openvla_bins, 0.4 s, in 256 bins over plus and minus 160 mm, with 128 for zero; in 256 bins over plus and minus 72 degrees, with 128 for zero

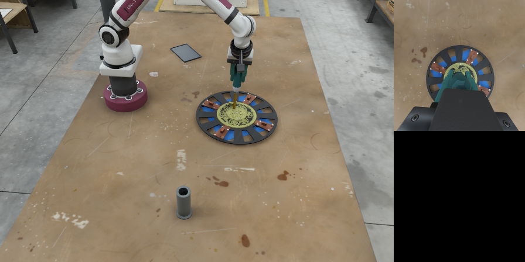R 148 -192 1148, 4 47 88, 98 13 -12, 28. Camera 1563, 0 -72 -69

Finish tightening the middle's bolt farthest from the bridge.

135 114 148 105 121 134 1
